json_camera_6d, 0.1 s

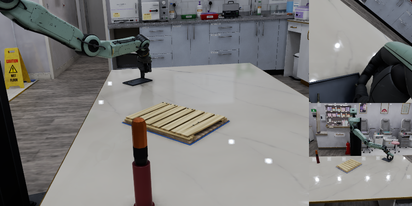R -66 -149 1824, 6 94 35, 8 -35 93, 0, tips 22 49 129, 25 64 131, 8 53 80, -13 50 71. Base. Camera 445, -5 -95 -32
{"arm": {"position": [-0.066, -0.149, 1.824], "rotation": [-0.996, 0.026, 0.090, 0.075, -0.351, 0.933], "gripper": 0.000, "thumb": [0.022, 0.049, 0.129], "index": [0.025, 0.064, 0.131], "middle": [0.008, 0.053, 0.080], "ring": [-0.013, 0.050, 0.071]}, "base": [0.000, 0.000, 0.000]}

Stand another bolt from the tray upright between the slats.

{"arm": {"position": [-0.067, -0.150, 1.823], "rotation": [-0.995, 0.024, 0.094, 0.080, -0.351, 0.933], "gripper": 0.000, "thumb": [0.023, 0.051, 0.127], "index": [0.025, 0.063, 0.130], "middle": [0.008, 0.053, 0.080], "ring": [-0.013, 0.050, 0.071]}, "base": [0.000, 0.000, 0.000]}
